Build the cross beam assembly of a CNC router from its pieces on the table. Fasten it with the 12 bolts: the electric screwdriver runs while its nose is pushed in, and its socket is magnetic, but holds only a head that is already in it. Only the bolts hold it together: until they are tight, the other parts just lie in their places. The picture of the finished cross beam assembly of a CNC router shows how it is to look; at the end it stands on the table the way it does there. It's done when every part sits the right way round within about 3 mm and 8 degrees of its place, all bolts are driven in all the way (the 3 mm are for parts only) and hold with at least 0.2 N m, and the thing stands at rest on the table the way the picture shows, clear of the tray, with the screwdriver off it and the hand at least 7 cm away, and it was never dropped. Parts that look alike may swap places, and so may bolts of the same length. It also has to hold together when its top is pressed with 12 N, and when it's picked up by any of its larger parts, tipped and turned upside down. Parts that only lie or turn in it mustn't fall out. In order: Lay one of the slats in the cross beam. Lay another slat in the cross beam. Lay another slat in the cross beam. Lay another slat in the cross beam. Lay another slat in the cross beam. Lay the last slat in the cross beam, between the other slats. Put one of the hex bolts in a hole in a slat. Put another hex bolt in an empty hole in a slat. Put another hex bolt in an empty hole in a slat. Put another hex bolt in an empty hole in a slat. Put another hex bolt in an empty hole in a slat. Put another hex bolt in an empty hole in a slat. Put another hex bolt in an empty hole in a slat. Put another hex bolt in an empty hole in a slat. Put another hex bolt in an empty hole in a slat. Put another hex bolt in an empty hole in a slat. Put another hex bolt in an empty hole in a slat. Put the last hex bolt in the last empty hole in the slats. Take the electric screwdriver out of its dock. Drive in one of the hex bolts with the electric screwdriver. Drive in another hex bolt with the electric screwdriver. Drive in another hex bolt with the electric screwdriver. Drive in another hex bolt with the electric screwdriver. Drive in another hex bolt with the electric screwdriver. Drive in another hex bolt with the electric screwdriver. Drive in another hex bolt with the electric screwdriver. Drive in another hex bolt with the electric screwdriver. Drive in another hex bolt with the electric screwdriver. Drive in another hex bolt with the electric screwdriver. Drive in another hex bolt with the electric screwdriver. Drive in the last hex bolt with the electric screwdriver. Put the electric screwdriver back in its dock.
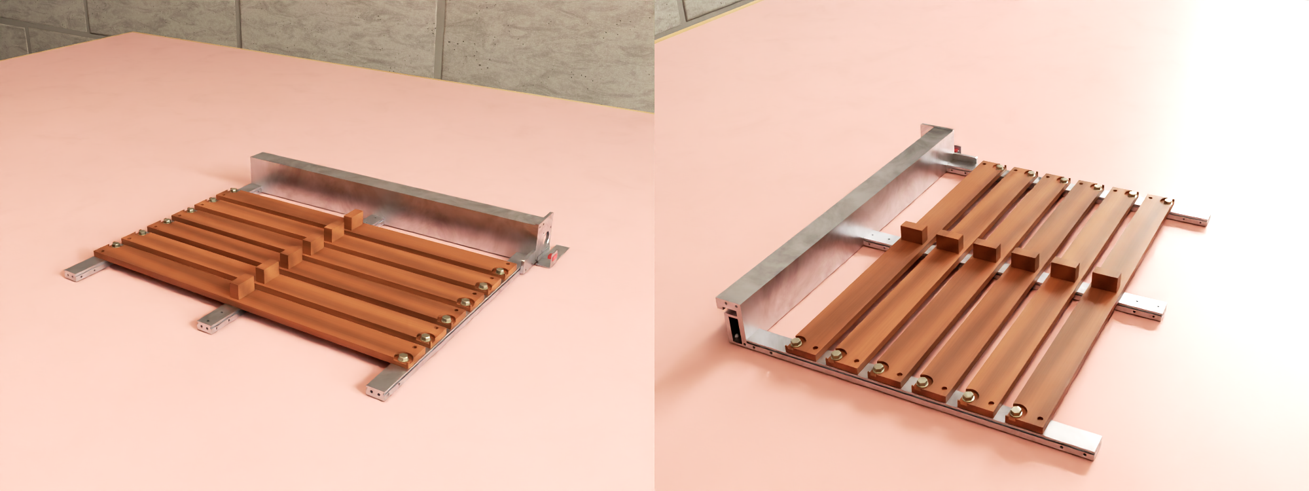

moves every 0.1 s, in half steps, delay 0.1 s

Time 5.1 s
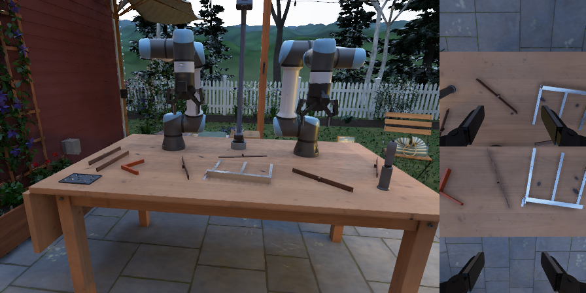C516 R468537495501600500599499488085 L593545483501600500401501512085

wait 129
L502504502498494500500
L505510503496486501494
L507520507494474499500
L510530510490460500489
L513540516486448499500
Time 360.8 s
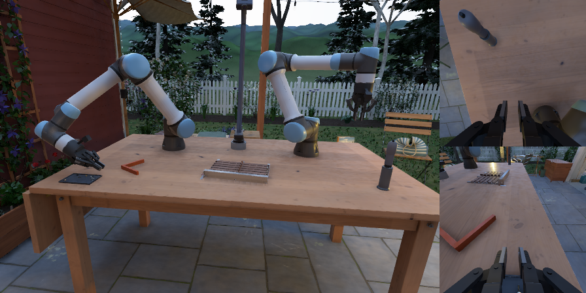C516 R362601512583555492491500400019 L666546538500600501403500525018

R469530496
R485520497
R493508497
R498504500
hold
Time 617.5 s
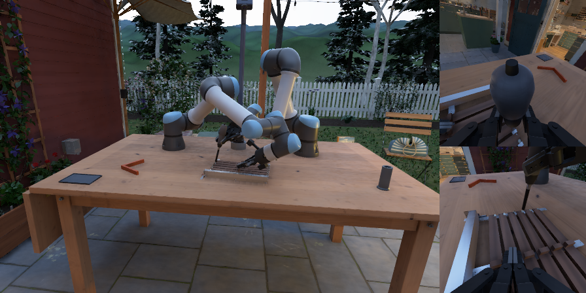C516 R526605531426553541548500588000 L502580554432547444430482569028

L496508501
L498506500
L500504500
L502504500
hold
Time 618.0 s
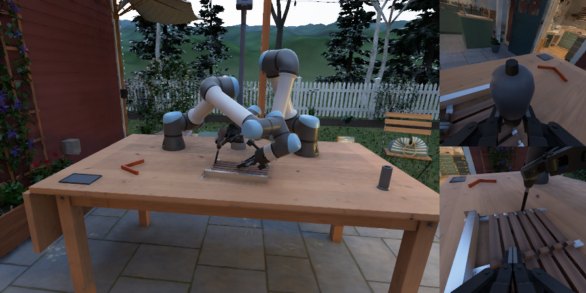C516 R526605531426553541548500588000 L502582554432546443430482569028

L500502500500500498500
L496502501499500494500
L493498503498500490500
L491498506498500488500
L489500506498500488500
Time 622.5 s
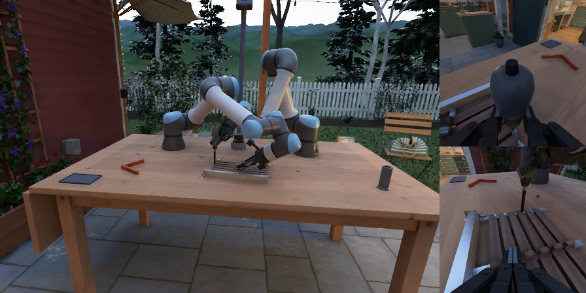C516 R526605531426553541548500588000 L495583556442556440428500569028

L500508500
hold
hold
hold
hold
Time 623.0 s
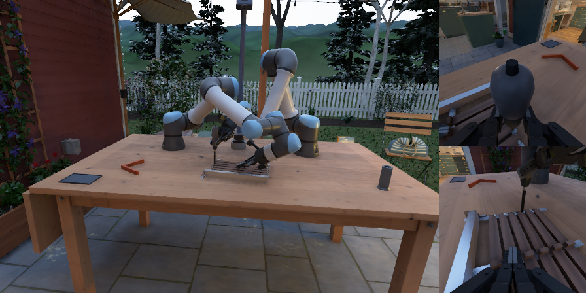C516 R526605531426553541548500588000 L495583556442556440428500569028

L498508500
hold
L500508500
hold
hold
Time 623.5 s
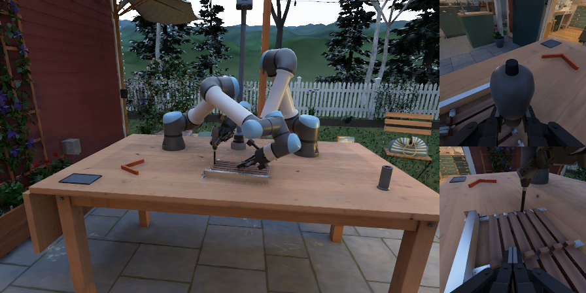C516 R526605531426553541548500588000 L495583556442556440428500569028

hold
hold
hold
L500508500
hold
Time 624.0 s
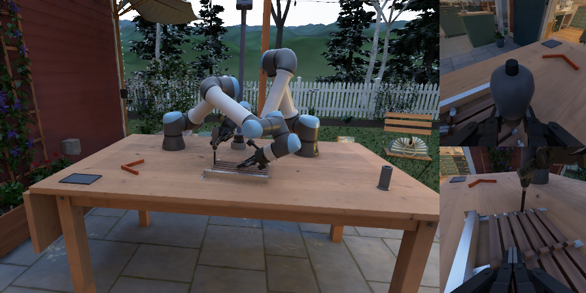C516 R526605531426553541548500588000 L495584556443556440428500569028

hold
hold
hold
hold
hold
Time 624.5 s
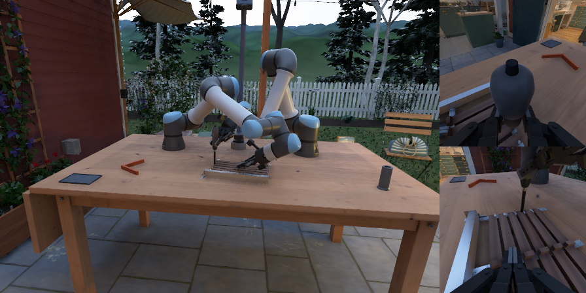C516 R526605531426553541548500588000 L495584556442556440428500569028

hold
hold
hold
hold
hold
hold
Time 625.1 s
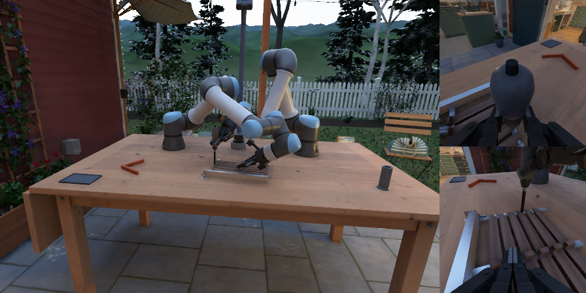C516 R526605531426553541548500588000 L495584556442556440428500569028

hold
hold
hold
hold
hold
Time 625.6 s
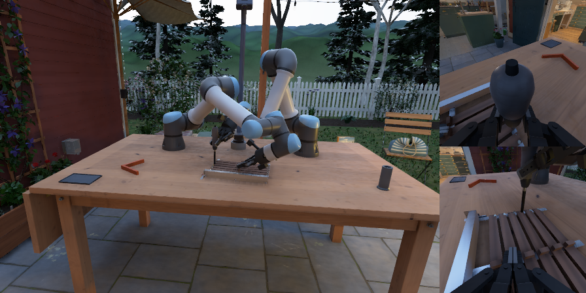C516 R526605531426553541548500588000 L495584556442556440428500569028

hold
hold
hold
hold
hold
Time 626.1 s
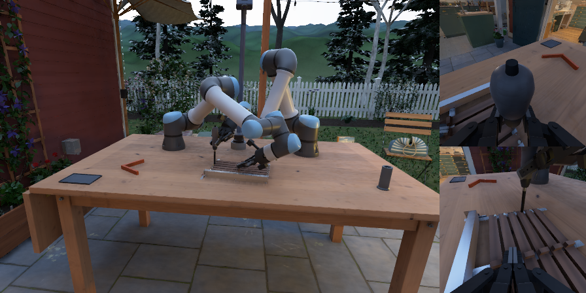C516 R526605531426553541548500588000 L495584556442556440428500569028

hold
hold
hold
hold
hold
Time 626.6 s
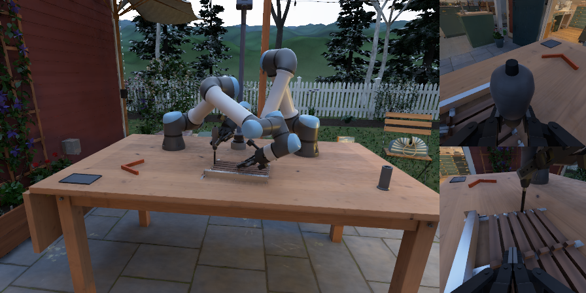C516 R526605531426553541548500588000 L495584556442556440428500569028

hold
hold
hold
hold
hold
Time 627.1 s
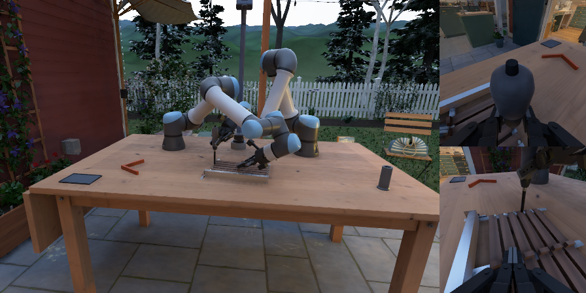C516 R526605531426553541548500588000 L495584556442556440428500569028

hold
hold
hold
hold
hold
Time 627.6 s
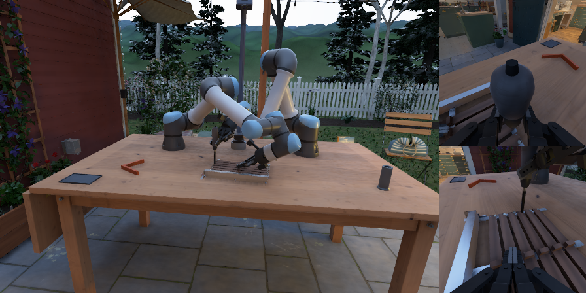C516 R526605531426553541548500588000 L495584556442556440428500569028

hold
hold
hold
hold
hold
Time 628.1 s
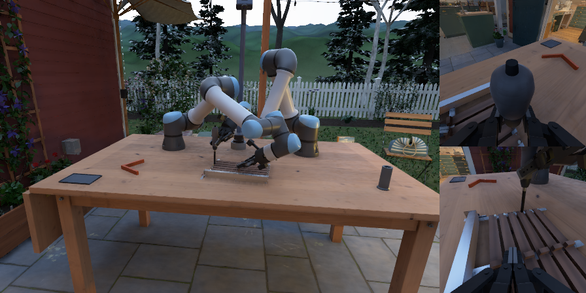C516 R526605531426553541548500588000 L495584556442556440428500569028

hold
hold
hold
hold
hold
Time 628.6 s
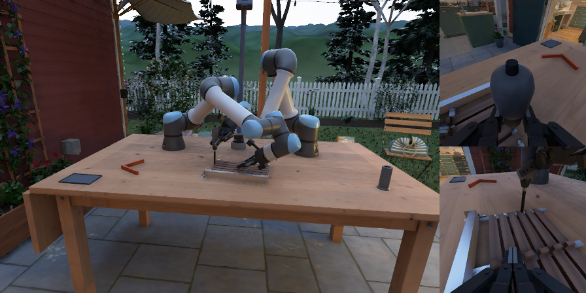C516 R526605531426553541548500588000 L495584556442556440428500569028

hold
hold
hold
hold
L500504498
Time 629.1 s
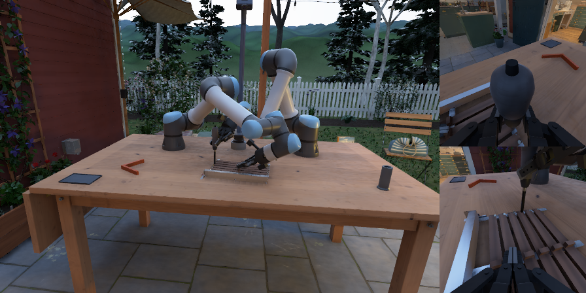C516 R526605531426553541548500588000 L495584556442556440428500569028

L500498498
L500492498
L500488498
L502486498
L503486495499500504500
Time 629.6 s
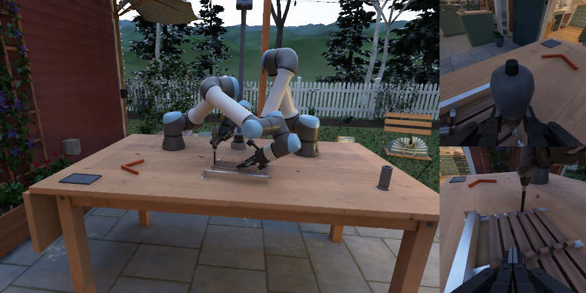C516 R526605531426553541548500588000 L495582555443557441428500570028

L506490489501500508500
L511492484504500511500
L514494479505500515500
L516496475505500517500
L516498475503500516500
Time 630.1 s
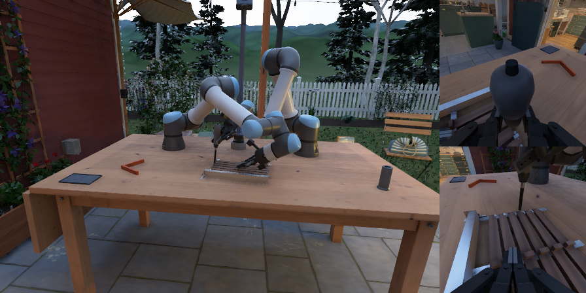C516 R526605531426553541548500588000 L497580552438553442428492569028

L514498477503500516500
L511500482502500512500
L508500488500500508500
hold
hold
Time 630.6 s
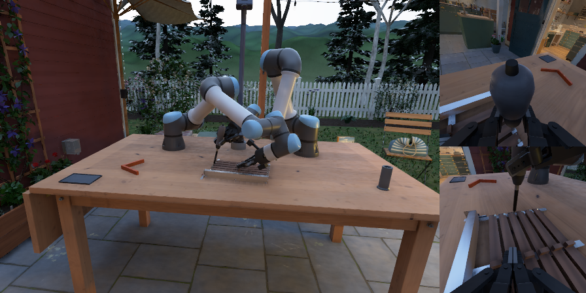C516 R526605531426553541548500588000 L501580547432546443430482569028

hold
hold
hold
hold
hold
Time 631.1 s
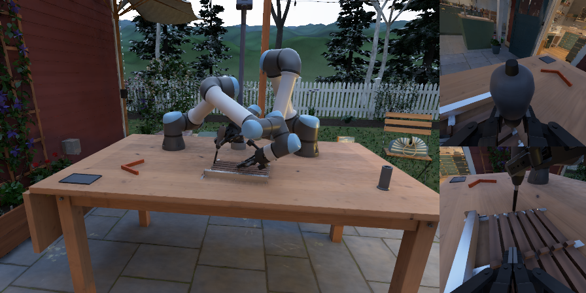C516 R526605531426553541548500588000 L501580547432546443430482569028

hold
hold
hold
hold
hold
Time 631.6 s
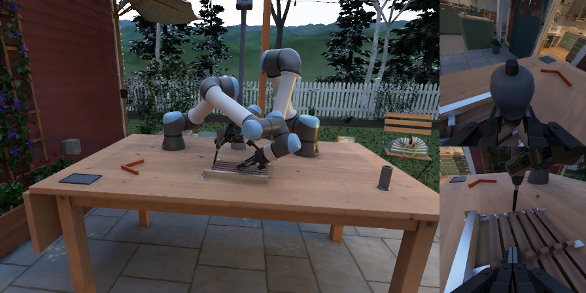C516 R526605531426553541548500588000 L501580547432546443430482569028

hold
hold
hold
hold
L498500502499500496500
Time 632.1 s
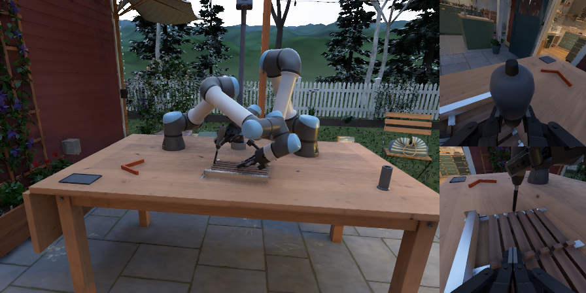C516 R526605531426553541548500588000 L501580547432546443430482569028

L495500505497500494500
L493498507495500493500
L494500509493500493500
L494500511493500493500
L494502511493500493500
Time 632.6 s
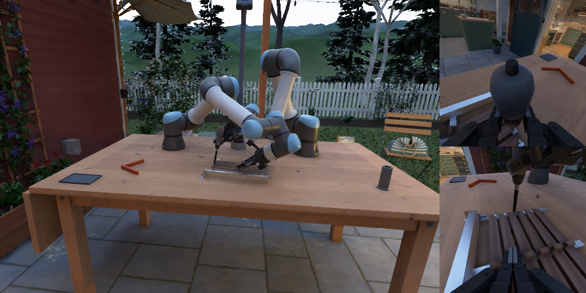C516 R526605531426553541548500588000 L499580548435547441429489570028

L494500511491500494500
L494500511491498494500
L492502512493498493500
L492502510493500493500
L494502509491500494500
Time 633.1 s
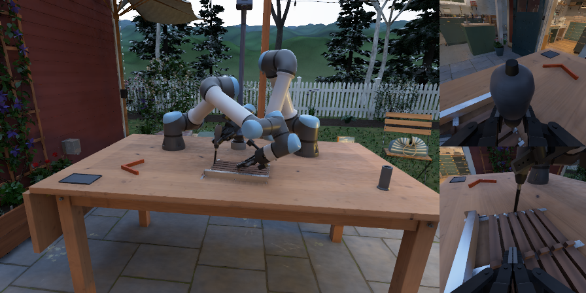C516 R526605531426553541548500588000 L497580551438547437428499570028

L494500509491500496500
L492500510491500496500
L492500512491500496500
L494502511491498496500
L494502509491498498500
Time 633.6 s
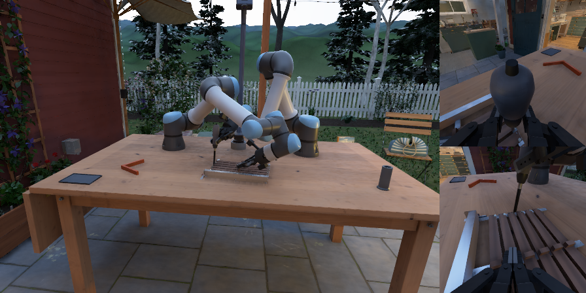C516 R526605531426553541548500588000 L496581554440544433428508569028

L493500507491500498500
L495502505494500499500
L497504505496500499500
L498504502
L500504500
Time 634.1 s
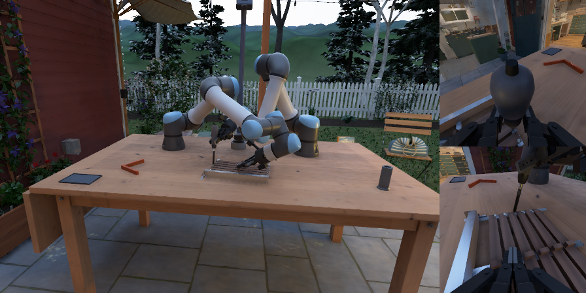C516 R526605531426553541548500588000 L494582556441541430428514568028

L500504502
L500504502
L500504500502500500500
L501502496506500499500
L500500490510500498500
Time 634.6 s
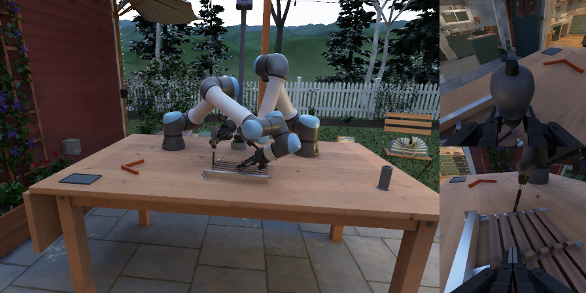C516 R526605531426553541548500588000 L494582556441541431428513568028

L497500486512500498500
L497502484512500498500
L497502482514500497500
L497500484516500497500
L499502484514500499500
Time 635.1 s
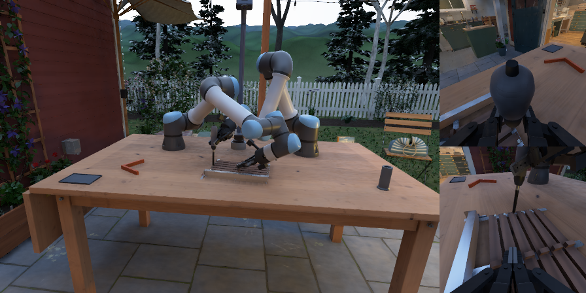C516 R526605531426553541548500588000 L494582552442549435428507569028

L499502484514500499500
L497502486510500498500
L499502492506500499500
hold
hold
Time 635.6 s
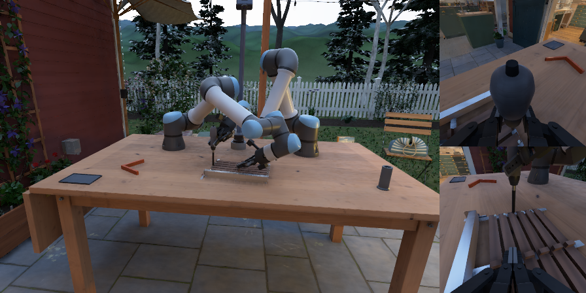C516 R526605531426553541548500588000 L493582549443556441428500570028

hold
hold
hold
hold
hold
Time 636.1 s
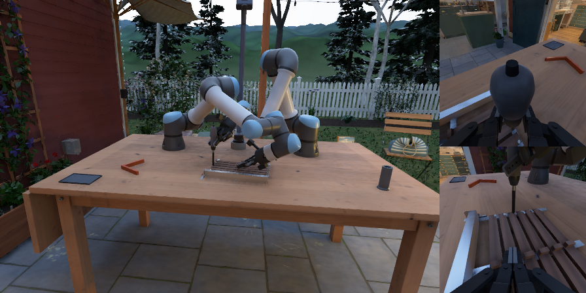C516 R526605531426553541548500588000 L493582549443556441428501570028

hold
L500504498
L500506498
L500506498
L500506498
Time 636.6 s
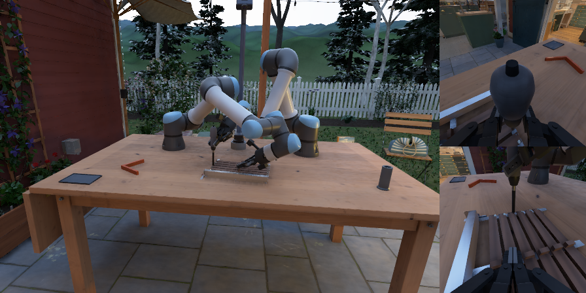C516 R526605531426553541548500588000 L493582549442557441428500570028

hold
L500506498
hold
L500506498
hold
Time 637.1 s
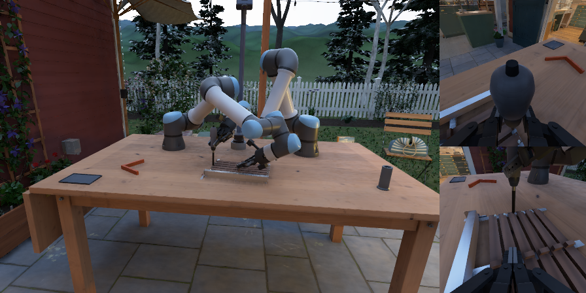C516 R526605531426553541548500588000 L493582548442557441428500570028

L500506498
hold
L500508498
hold
hold
